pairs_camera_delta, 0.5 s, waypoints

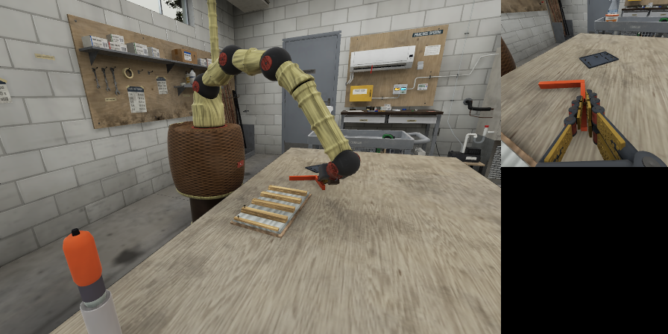R 309 50 970, 5 22 97, 100 -3 -4, 6. Base. Camera 1141, -3 -95 -29

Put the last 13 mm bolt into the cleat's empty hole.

position x=-19 y=-21 z=-31 rotation rx=-6.1 ry=+1.7 rz=+0.6 grip=-1 | base forward=+0 left=+0 turn_left=+0.0
